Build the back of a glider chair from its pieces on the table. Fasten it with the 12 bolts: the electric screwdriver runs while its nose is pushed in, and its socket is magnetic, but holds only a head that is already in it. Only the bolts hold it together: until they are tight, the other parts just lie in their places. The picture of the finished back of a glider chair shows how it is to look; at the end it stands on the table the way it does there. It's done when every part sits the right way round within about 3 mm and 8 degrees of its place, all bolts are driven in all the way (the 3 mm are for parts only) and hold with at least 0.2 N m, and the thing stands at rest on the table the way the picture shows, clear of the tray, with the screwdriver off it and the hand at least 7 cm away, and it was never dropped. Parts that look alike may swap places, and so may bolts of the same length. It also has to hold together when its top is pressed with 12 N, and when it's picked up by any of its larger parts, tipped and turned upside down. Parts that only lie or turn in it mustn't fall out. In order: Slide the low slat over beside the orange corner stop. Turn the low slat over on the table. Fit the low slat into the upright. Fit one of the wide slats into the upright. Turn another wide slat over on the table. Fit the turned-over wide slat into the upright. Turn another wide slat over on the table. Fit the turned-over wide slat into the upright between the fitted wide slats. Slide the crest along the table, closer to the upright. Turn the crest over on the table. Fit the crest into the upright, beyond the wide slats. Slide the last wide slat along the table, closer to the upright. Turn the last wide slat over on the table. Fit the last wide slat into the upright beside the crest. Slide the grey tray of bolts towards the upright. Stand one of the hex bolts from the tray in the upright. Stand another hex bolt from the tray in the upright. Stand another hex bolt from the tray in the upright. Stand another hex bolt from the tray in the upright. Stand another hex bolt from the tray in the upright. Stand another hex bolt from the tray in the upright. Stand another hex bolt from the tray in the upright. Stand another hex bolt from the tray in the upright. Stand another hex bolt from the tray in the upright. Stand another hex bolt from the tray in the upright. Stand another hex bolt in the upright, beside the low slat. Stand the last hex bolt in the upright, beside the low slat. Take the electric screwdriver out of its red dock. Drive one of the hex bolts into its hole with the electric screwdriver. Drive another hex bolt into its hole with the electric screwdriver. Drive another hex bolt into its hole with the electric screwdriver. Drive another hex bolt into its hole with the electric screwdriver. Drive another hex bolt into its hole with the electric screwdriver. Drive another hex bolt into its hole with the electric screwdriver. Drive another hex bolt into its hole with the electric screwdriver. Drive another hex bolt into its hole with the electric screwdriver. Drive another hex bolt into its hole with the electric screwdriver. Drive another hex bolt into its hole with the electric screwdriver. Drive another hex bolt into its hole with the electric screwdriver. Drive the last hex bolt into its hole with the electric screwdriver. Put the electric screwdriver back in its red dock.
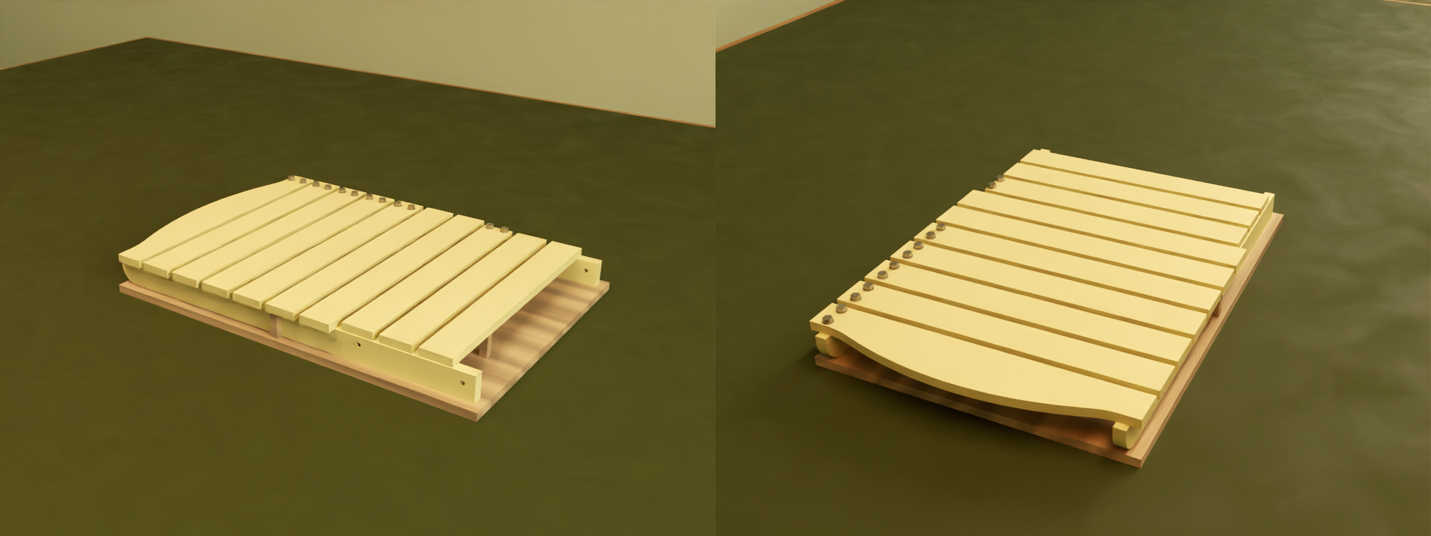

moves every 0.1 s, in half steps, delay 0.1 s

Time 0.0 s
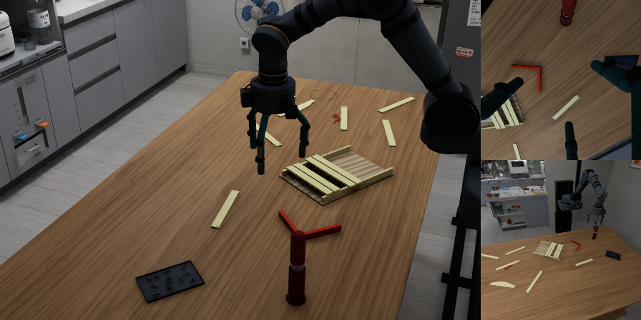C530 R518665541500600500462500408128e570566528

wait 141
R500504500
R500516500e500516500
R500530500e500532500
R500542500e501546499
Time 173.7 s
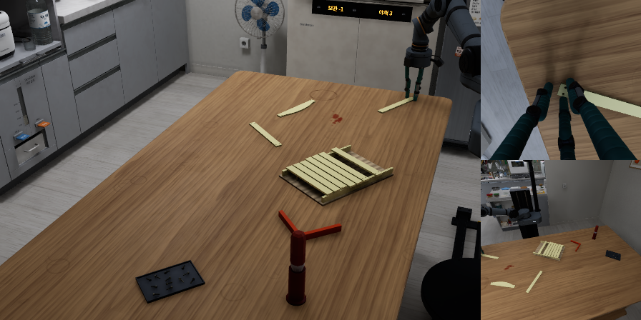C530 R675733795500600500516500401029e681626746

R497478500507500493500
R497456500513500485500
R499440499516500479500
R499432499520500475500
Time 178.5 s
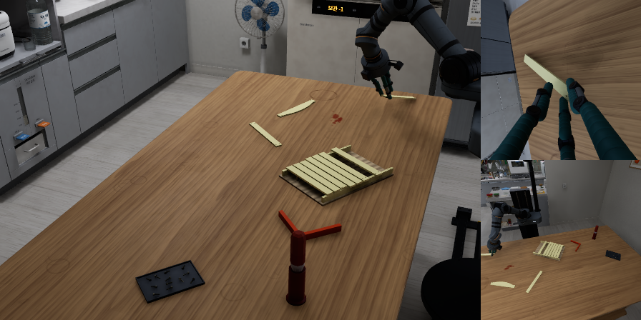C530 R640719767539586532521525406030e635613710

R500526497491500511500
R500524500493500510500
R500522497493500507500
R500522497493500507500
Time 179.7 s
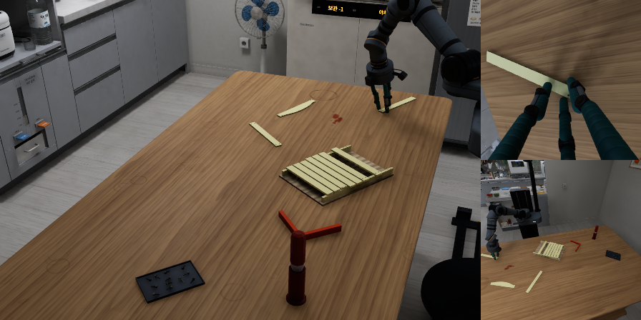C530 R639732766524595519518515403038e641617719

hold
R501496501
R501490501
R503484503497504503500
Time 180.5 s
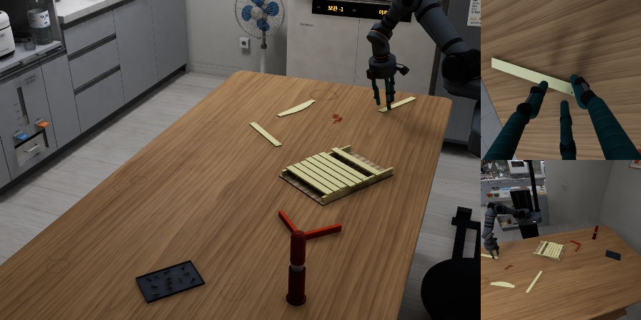C530 R641727767521597514508513401053e644614720

R517484509491530517500
R517482509493532518500
R518482510493532518500
R515484510494530517500
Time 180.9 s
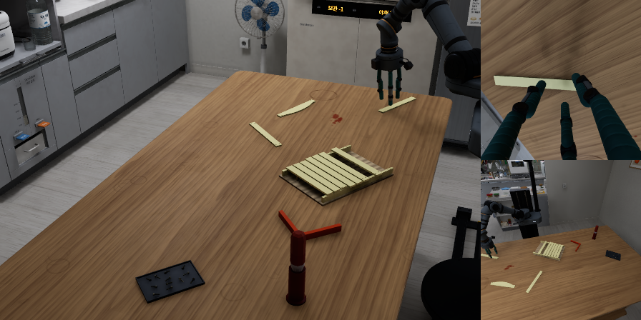C530 R644723769511599505484506402056e652612723

R514486509495528515500
R508490506496520513500
R506494503497512508500
R503498503499506504500
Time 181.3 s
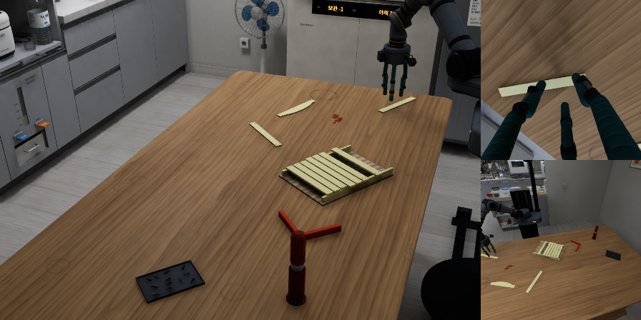C530 R647721770502600500466500406056e659610726

R500498500501502501500
hold
R500500500500500500500
hold
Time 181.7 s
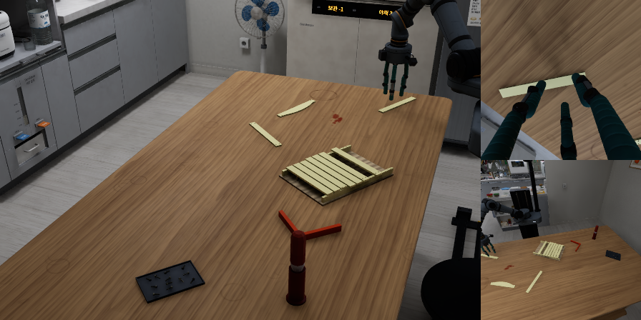C530 R647720770500600500464500407056e660610726

hold
hold
hold
hold
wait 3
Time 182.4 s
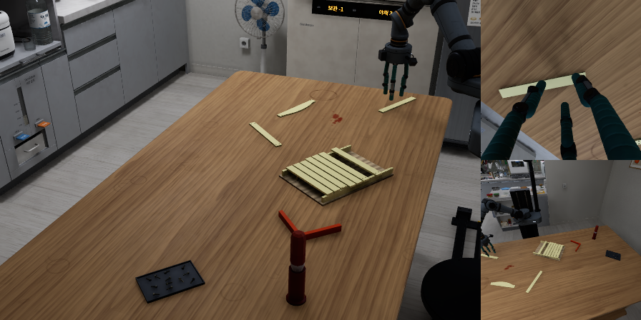C530 R647720771500600500464500407056e660610726

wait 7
R501508499
R501520499
R501532499
R500540500
R499538499500502500500
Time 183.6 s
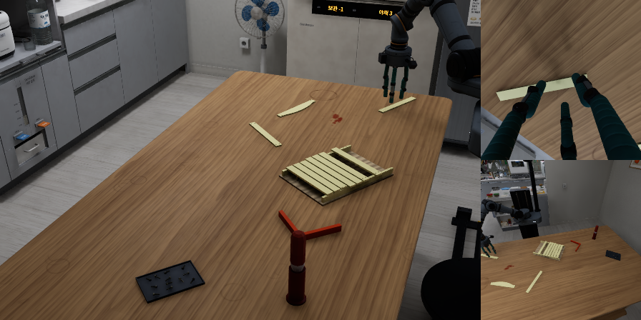C530 R647724770500600500464500407056e660612728

R499534499
R500526500
R500518500
R500508500
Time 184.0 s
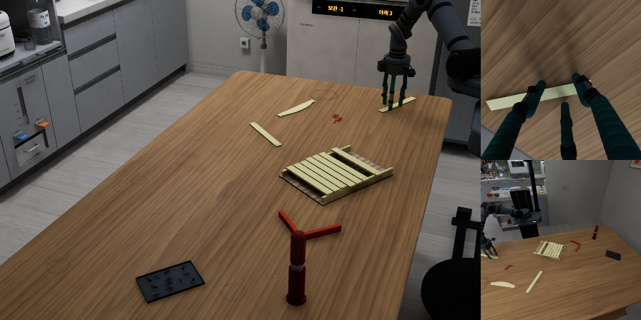C530 R647732770500600500464500407056e659616730

R500504500
hold
hold
R500500500500500500475
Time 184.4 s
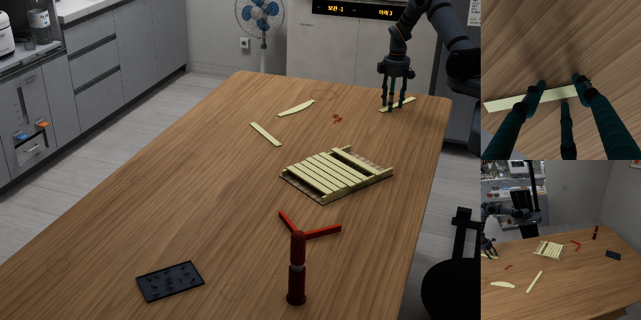C530 R647733770500600500464500407056e659617731

hold
hold
hold
hold
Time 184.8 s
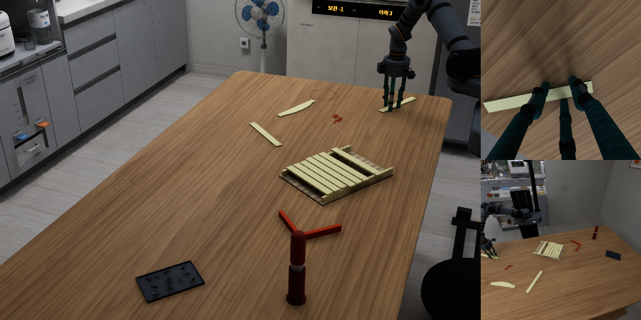C530 R647733770500600500464500407037e659617731

hold
hold
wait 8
R500498500
R500494500
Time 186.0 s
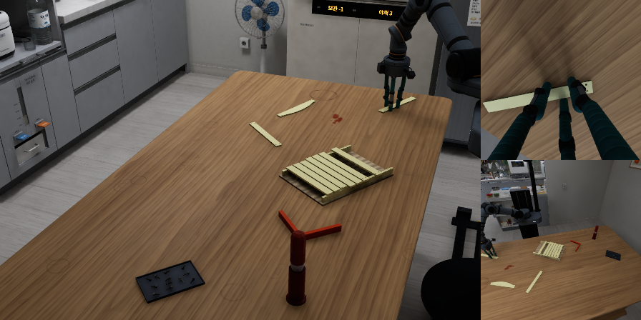C530 R647733770500600500464500407035e659617731

R500488500
R500482500
R500476500
R500472500
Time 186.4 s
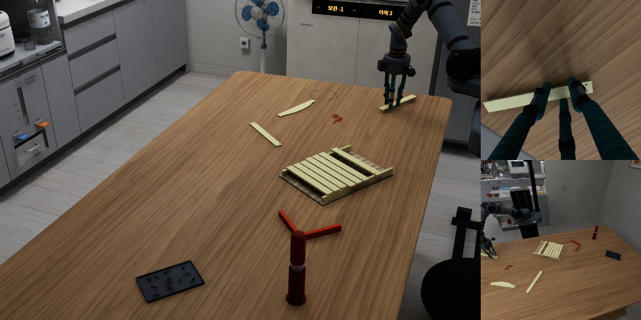C530 R647730770500600500464500407035e659615730

R500476500
R500484500
R499492501
hold
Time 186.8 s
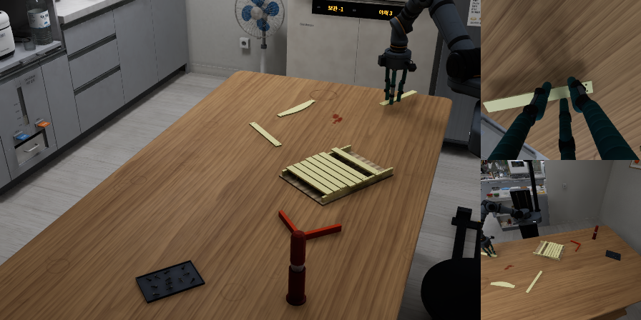C530 R647726770500600500464500407035e660613728

hold
hold
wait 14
R497492491500498500500
R493482481500494500500
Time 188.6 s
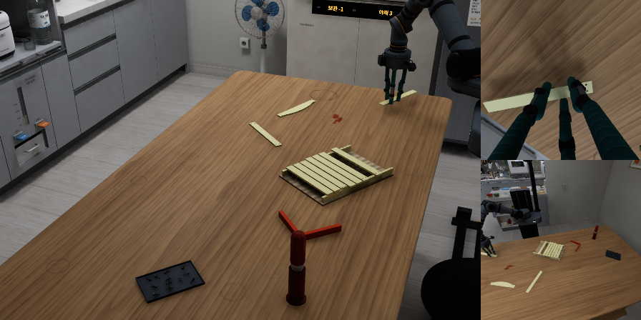C530 R647725770500600500464500407035e660613728

R486472466500488500500
R481464449500484500500
R473466432499478499500
R468476417499474499500
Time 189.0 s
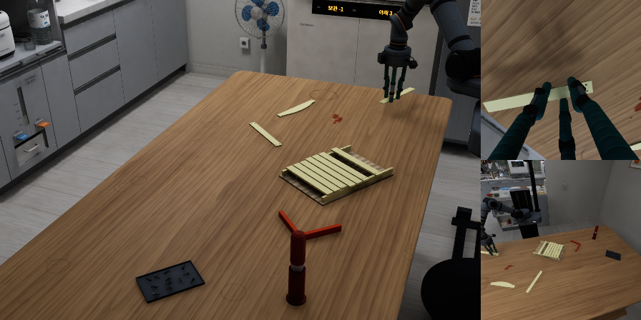C530 R644720763500600501471500404035e659606721

R462488409497470500500
R459496406497470500500
R458500407497470500500
R458498407497468500500
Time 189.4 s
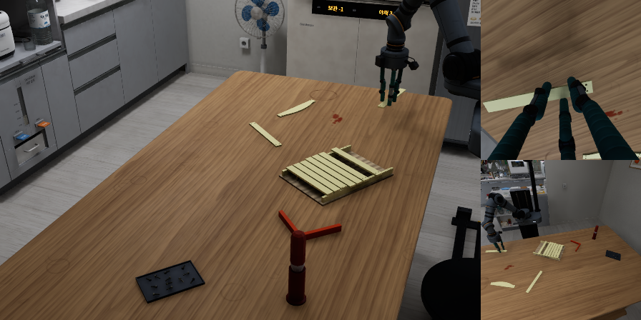C530 R636717744500600500492500400035e654599708

R461498407497468500500
R461498407497470500500
R461498407497470500500
R462496406497470500500
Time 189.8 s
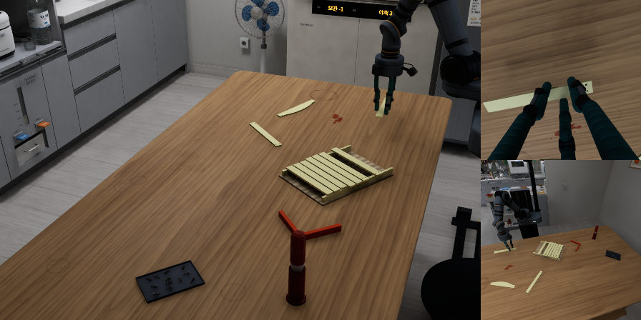C530 R627716724500600499516499401035e648595696

R464498405497470500500
R464500405499470501500
R462500406499470501500
R461498407497470500500
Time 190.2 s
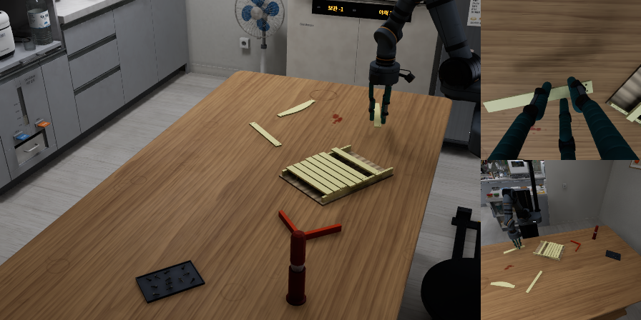C530 R619716704500600498538499407035e643593683

R459496406497470500500e476498434
R458498404497468500500
R459498403499470499500
R458498404500470500500
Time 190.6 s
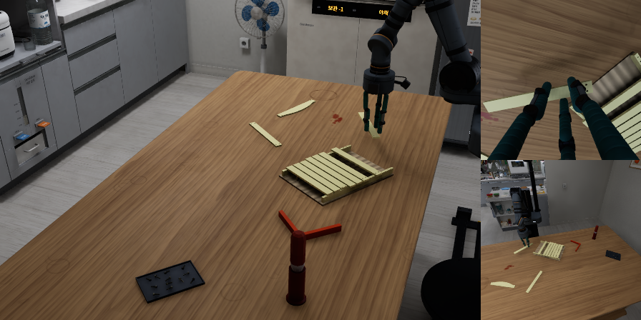C530 R611715683501600497558498419035e638592669

R458498407499470501500
R459496409497468500500
R459496409497468500500
R458498410497470500500
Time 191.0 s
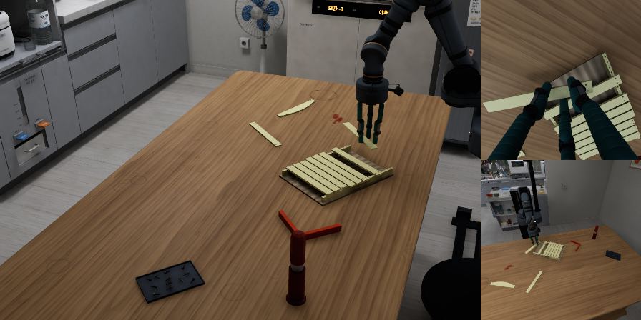C530 R602715663502600498575497434035e632592656

R462504412499472501500
R466508416499474501500
R476508434497478503500
R484506457497486500500
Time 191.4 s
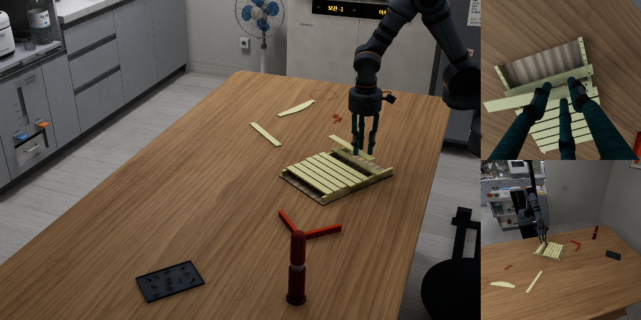C530 R594716644503600498588496452035e627595644

R493504479497492500500
R497502491
hold
hold
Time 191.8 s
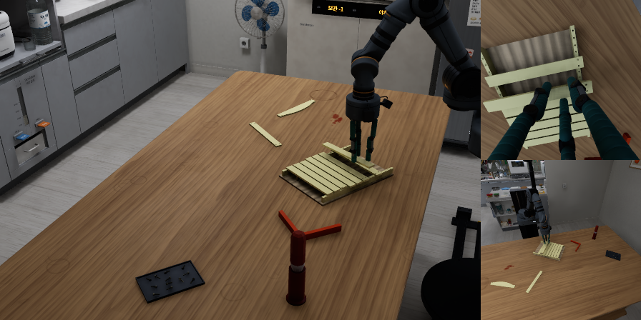C530 R591717637503600497591496459035e625596641

hold
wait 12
R501502501
R503508503
R506514506
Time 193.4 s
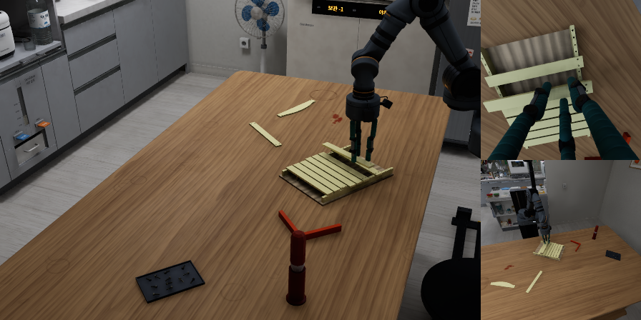C530 R591717638503600496591496458035e625596641

R510520507
R511524509
R508522509
R506518506
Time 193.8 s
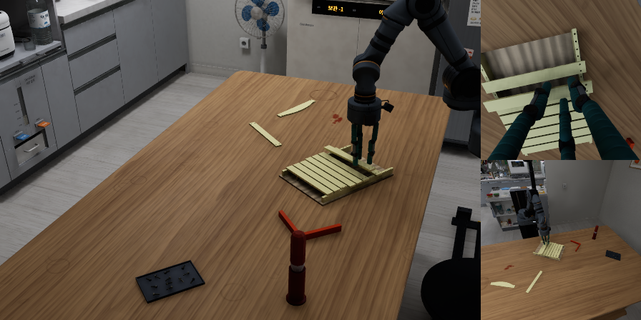C530 R593721639503600496591496458035e623597642

R501514501
R500512497
R500510497
hold
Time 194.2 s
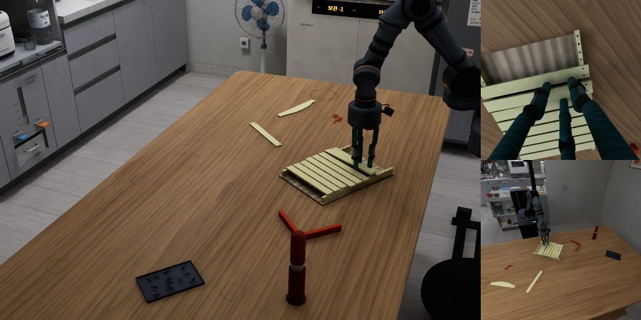C530 R594724640503600496591496458035e620599642

R500502500
R501500499
R503500497
hold
